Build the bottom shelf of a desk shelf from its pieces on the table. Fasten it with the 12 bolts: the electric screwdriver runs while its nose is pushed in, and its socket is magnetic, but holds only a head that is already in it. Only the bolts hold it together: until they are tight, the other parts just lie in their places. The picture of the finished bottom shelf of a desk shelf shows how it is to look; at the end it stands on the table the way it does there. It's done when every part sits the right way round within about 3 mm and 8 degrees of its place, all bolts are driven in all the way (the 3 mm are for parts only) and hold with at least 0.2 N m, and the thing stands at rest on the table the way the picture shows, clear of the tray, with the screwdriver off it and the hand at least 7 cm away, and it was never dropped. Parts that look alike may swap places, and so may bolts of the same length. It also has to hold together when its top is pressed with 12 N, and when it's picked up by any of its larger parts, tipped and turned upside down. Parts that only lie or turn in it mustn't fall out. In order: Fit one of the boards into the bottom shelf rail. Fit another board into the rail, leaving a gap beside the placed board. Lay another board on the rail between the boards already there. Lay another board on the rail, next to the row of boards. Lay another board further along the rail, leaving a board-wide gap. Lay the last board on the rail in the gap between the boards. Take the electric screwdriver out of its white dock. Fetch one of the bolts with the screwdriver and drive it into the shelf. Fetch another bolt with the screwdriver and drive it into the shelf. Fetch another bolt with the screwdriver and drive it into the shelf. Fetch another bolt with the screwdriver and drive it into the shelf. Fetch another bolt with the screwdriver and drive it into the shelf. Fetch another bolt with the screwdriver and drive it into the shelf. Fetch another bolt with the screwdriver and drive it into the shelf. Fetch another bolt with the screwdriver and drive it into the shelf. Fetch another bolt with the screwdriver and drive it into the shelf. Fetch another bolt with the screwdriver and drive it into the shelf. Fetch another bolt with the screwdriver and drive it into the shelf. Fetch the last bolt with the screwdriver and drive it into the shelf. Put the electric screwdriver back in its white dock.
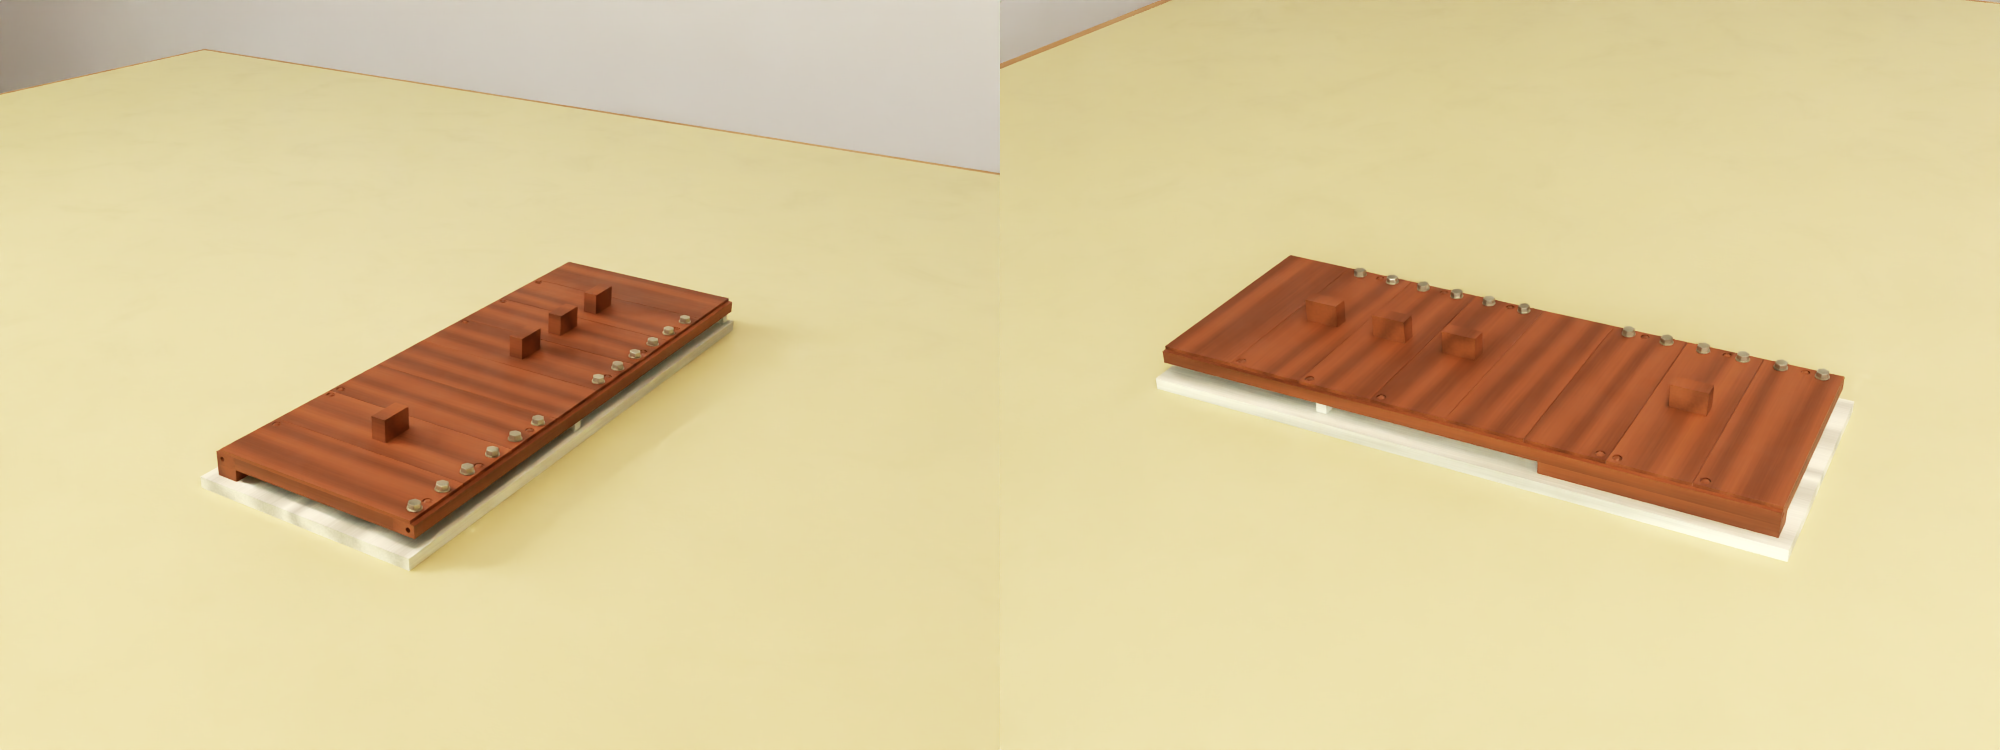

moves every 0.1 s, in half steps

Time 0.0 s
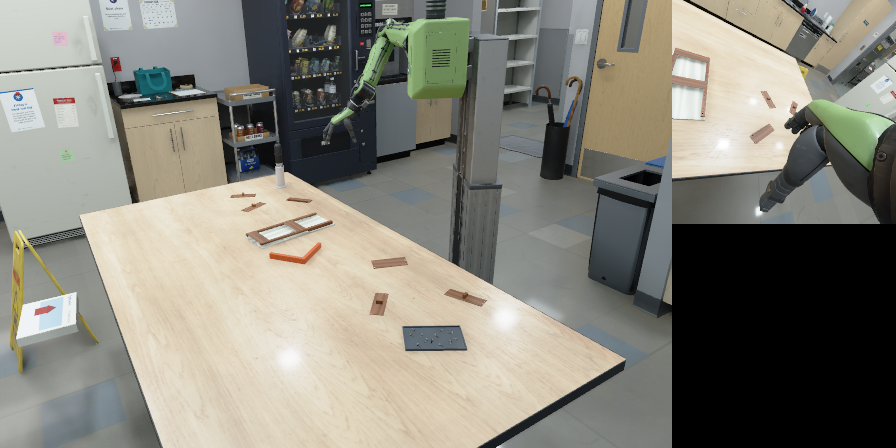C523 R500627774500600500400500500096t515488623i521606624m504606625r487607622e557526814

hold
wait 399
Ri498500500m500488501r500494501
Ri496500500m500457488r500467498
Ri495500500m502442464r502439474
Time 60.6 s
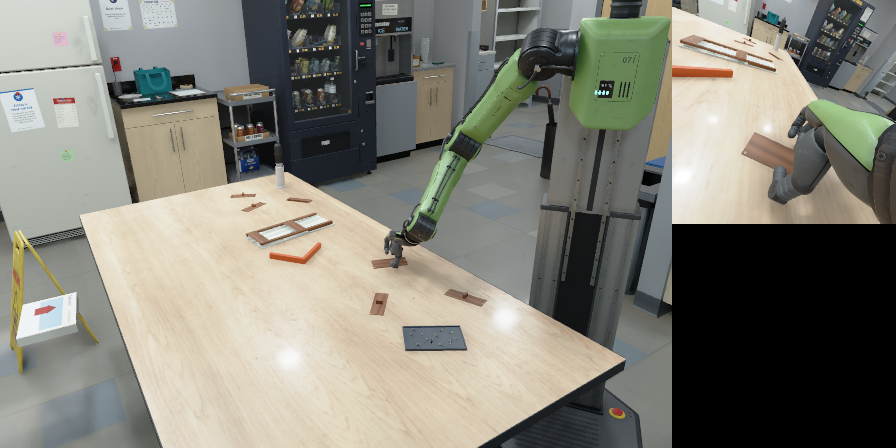C523 R535688617474596512483484597030t516516607i516579608m506544574r490540566e591596623

R502514499
R502510499500500497500
R500506500
R500504500
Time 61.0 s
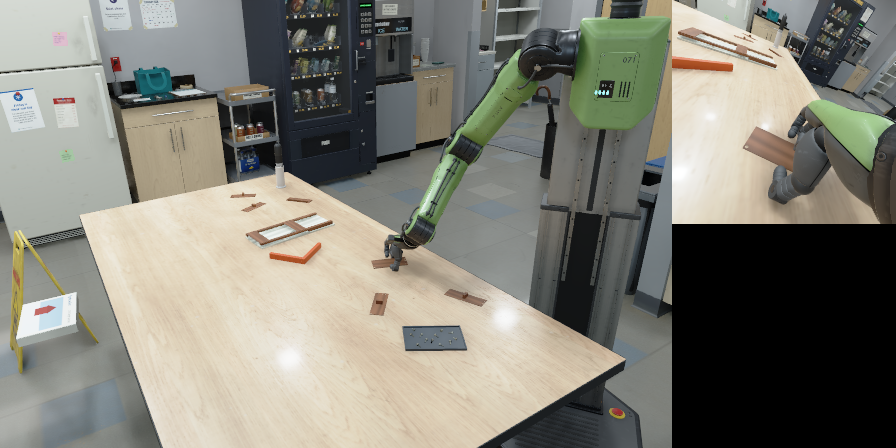C523 R535690617476596512483484597030t516516607i516579608m506544574r490540566e591597621

R501506502502502499500
Rt499498500
hold
Rt498495501
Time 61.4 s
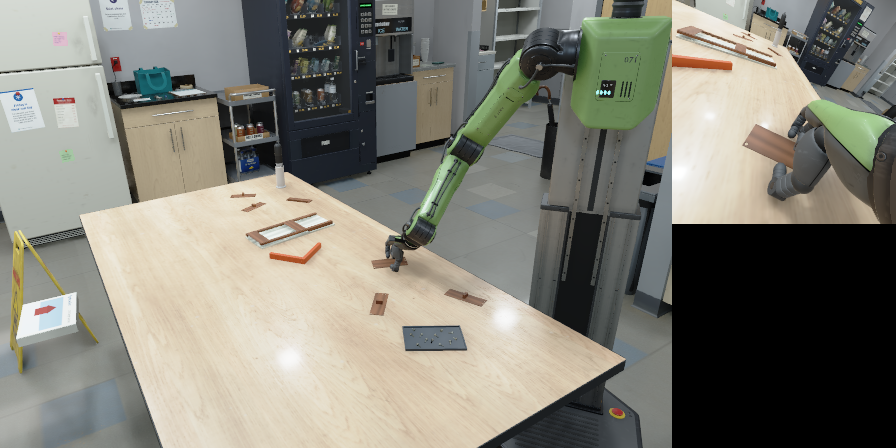C523 R536691616476596512484484597027t518519606i516579608m506544574r490540566e591598620

Rt497494501
Rt497493501
R495502509502500499500t496492501
Rt496491501
Rt495489501
Rt495488501
Rt496493501i500497500
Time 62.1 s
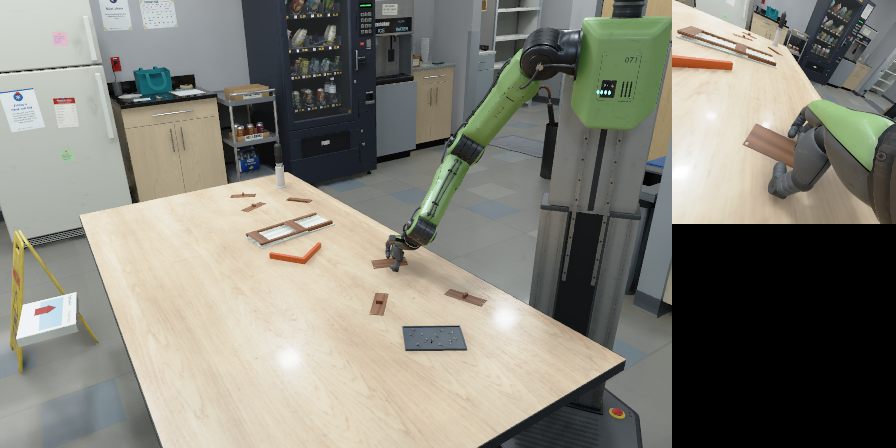C523 R536691616476596511484485598025t518521607i516579608m506544574r490540566e591598621

R495504509t498496500i500498500
Rt498499499i500497499m500500497r500500498
Rt498499500i501496499r500500497
Rt497499500m500500497r500500497
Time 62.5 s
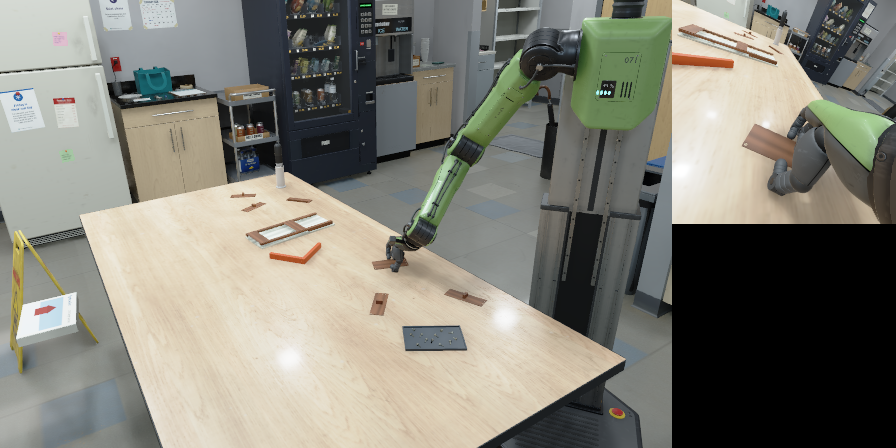C523 R536691615476597510484486598020t519524605i517574607m506544571r490540564e591598620

R492500516t498499501i501497500m500500497r500500497
Rt498501501i500496500m500500497r500500497
Rm500500497r500500497
Rt499503501m500500497r500500497
Ri501497499m501500497r500501498
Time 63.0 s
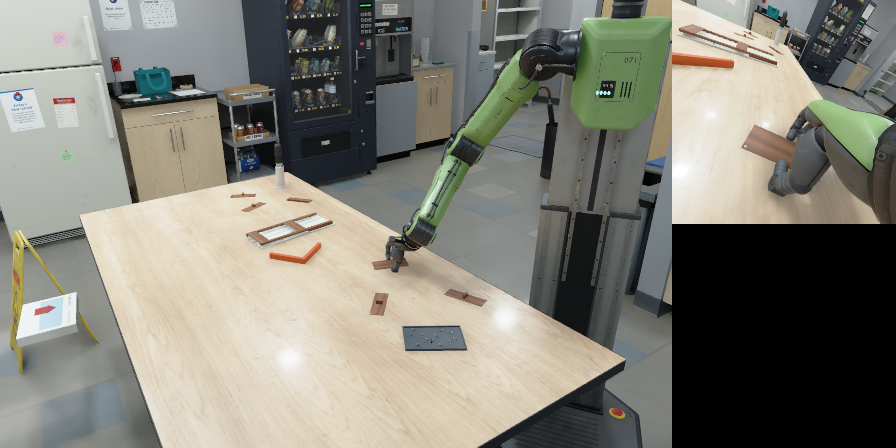C523 R536691615476597511484485598019t518523604i517571607m506544567r490541559e591598620

Rr500501498
Rm500501498r500501499
R494498512t499503501r500501499
R494496512503500500500
R494494512i500497500
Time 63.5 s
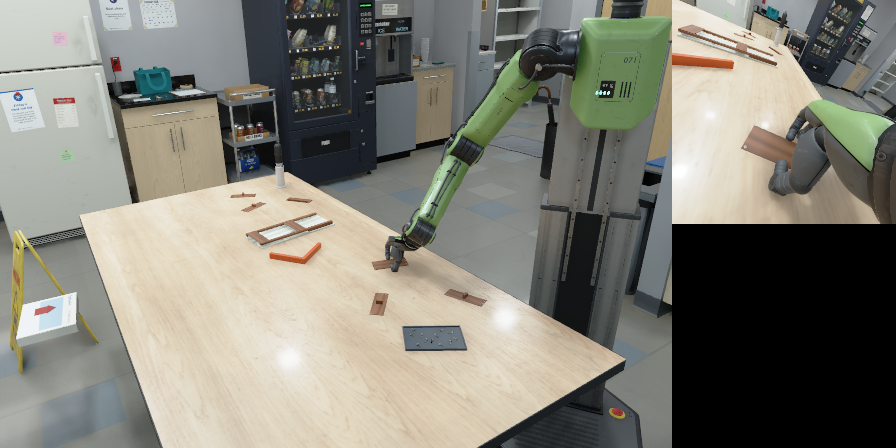C523 R535691616477597511484485597018t518524605i517571607m506545564r490542557e591598620

R497494510
R499494506501500502500t500503501i500498500
R501492504t499498501i499502501m500499506r500498505
R500488503500500503500t499497501m500500506r500499505
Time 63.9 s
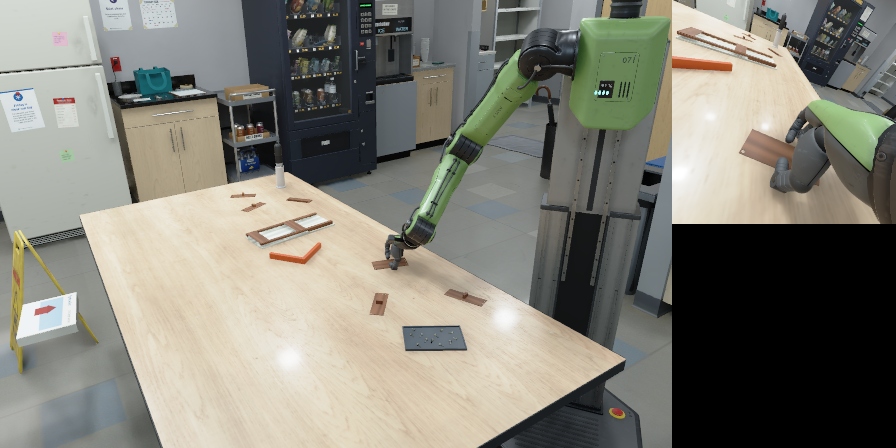C523 R535690617476596512484484597015t517526606i517568607m506544566r490542558e591597622

R500502500500500500500m500500506r500499506
R500506497m500500505r500499505
hold
Rr500500502
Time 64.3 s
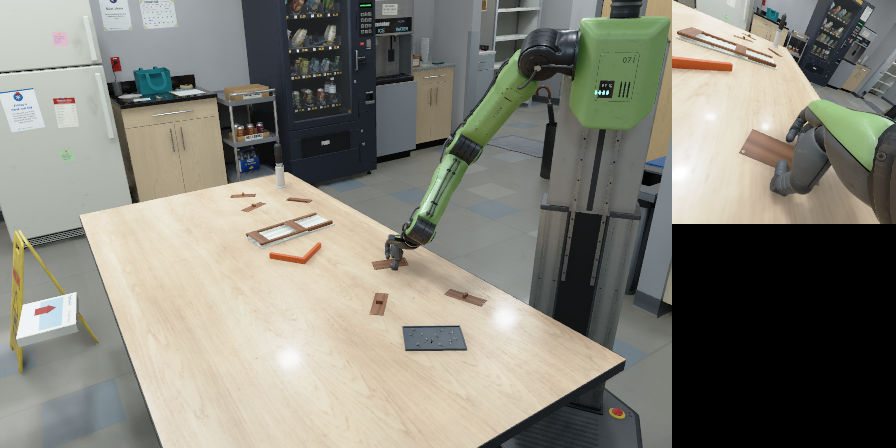C523 R535690617476596512484484597018t517524606i517570608m506544573r490540565e591597622

Rm500500501
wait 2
R500498500t500497500i500503500
R498474501499498506500t499492501i499508500
R500442503500494513500
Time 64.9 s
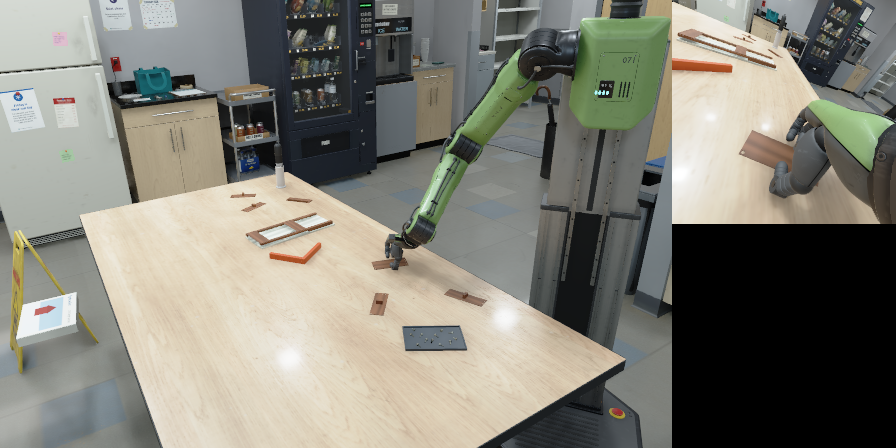C523 R535688617474596512483484597023t516520606i517574608m506544574r490540566e591596623

R501448504499494511500
hold
hold
R499500498
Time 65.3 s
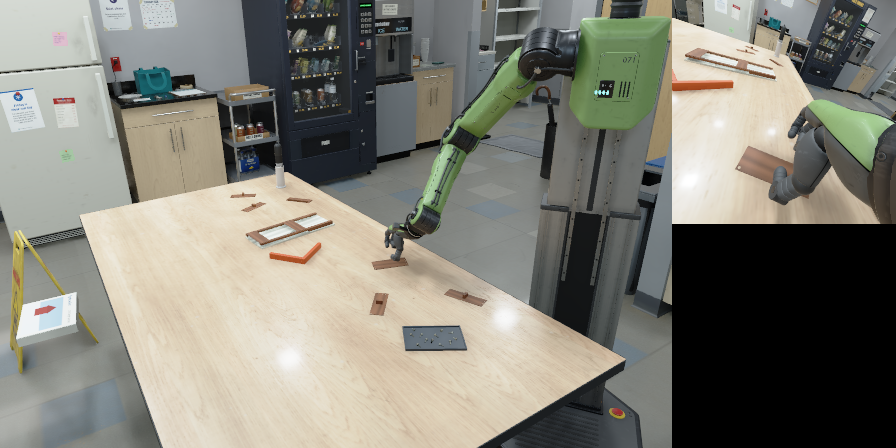C523 R535682617469595510482483597030t516516607i516578608m506544574r490540566e590592629

hold
hold
hold
hold
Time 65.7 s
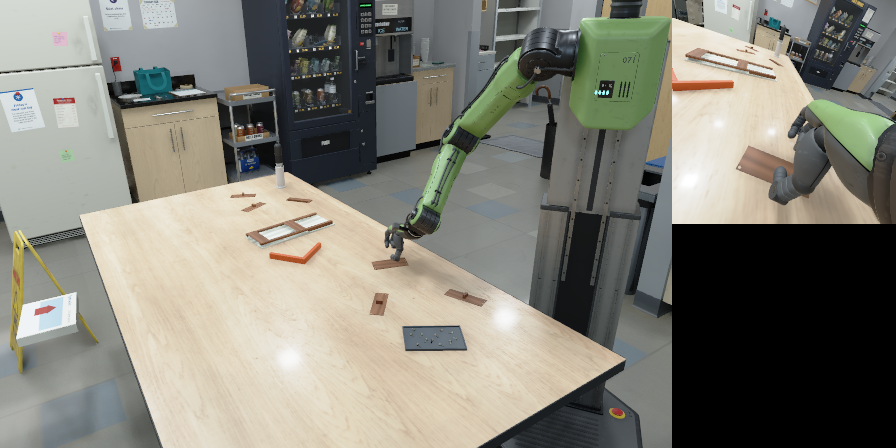C523 R535682617469595510482483597030t516516607i516578608m506544574r490540566e590592629

hold
hold
hold
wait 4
R502494499
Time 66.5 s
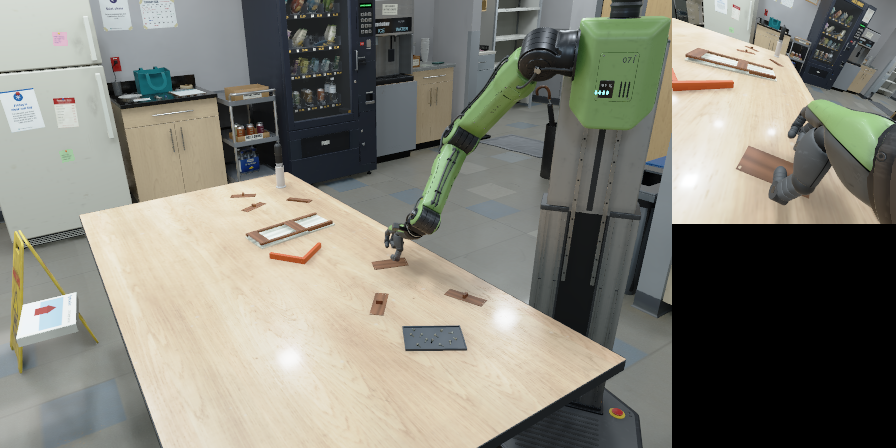C523 R535682617469595510482483597030t516516607i516578608m506544574r490540566e590592629

R502488499501500502500
R499488498501498502500
R498494497500496500500
R498502494500494497500
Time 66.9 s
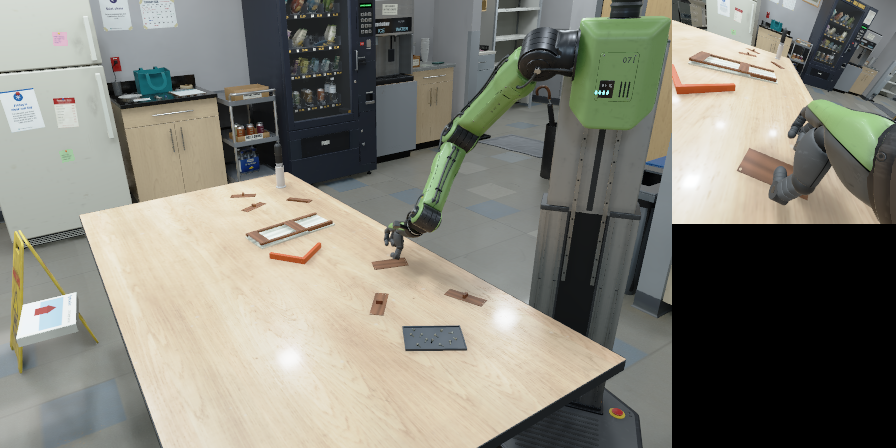C523 R535680617469594510480483597030t516516607i516578608m506544574r490540566e590591630

R501504492499494496500
R502504493
R503502498
hold
hold
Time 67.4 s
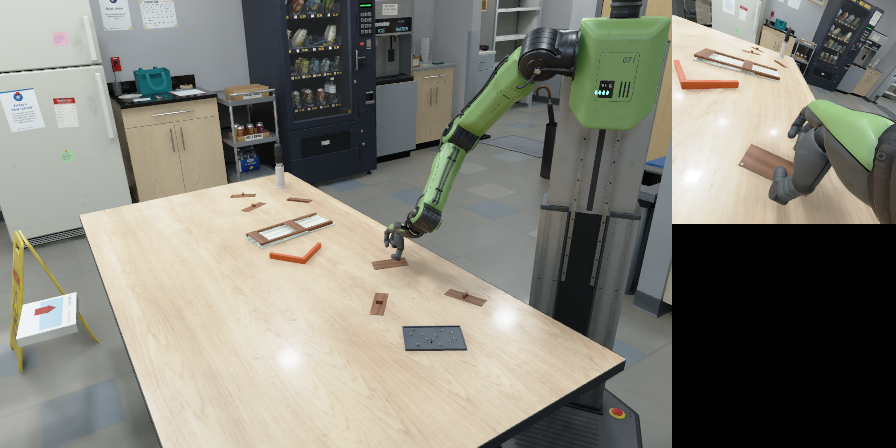C523 R535680616470595509478484596030t516516607i516578608m506544574r490540566e590591630

hold
R500500500502500499500
hold
R502500499500500500500
hold
R500500500
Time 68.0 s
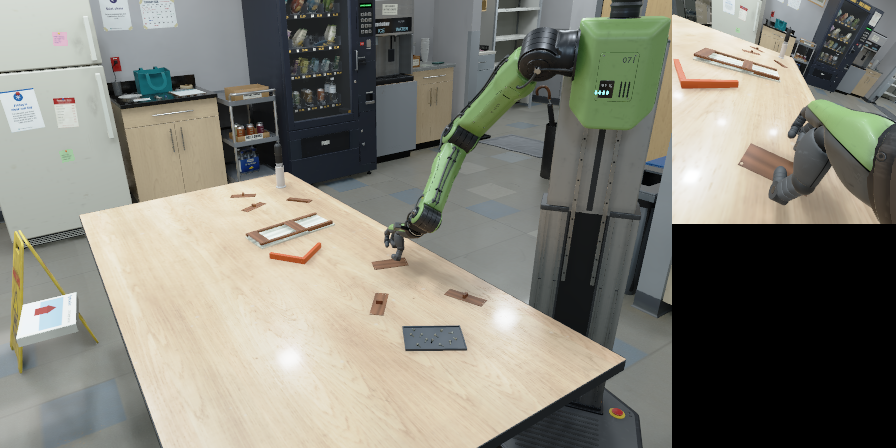C523 R535681616471595509477484596030t516516607i516578608m506544574r490540566e590591630

hold
hold
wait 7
R500516500502502496500
R500538497503504490500
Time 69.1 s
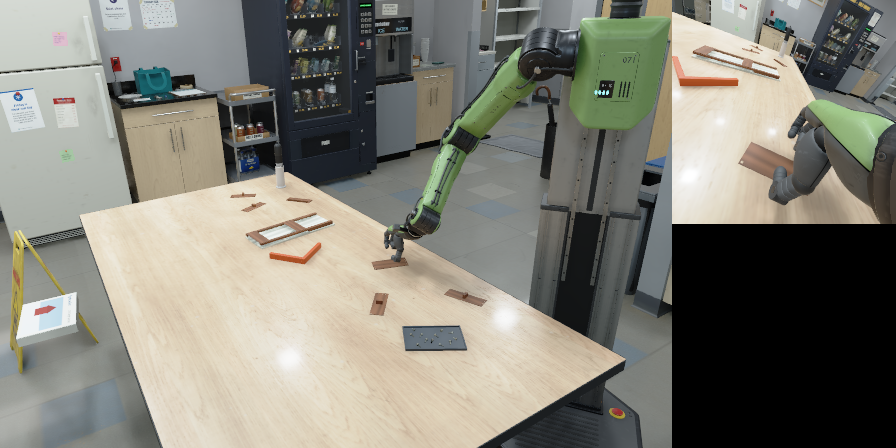C523 R535682616472595510478483596030t516516607i516578608m506544574r490540566e590592629

R500544497501504489500
R500534497501504492500
R500522500
R500514500500502497500
